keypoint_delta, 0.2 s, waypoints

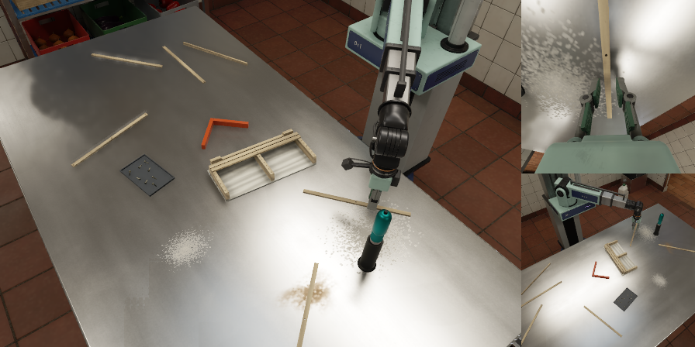R 318 958 744, 0 100 -1, 29 1 96, 26. Base. Camera 987, 0 75 66, 100 0 0

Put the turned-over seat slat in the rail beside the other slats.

R481500506499500504497500496
